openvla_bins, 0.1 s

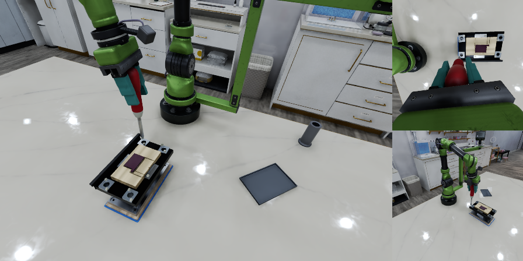R -146 -87 470, 18 77 62, -22 64 -73, 38. Camera 500, 6 -74 -67

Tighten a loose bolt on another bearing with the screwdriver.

128 128 128 128 128 128 1
